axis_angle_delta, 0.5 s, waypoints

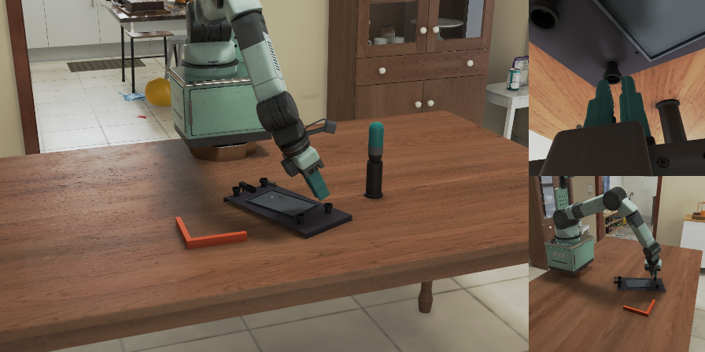R 547 81 65, 2 46 -89, -100 -4 -4, 11. Camera 1975 -529 685, -89 30 -35, 32 95 -1

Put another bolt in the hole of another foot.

position: -2.5 -1.7 1.1; rotation: 0.23 0.10 0.97 33.9; gripper: 1.5
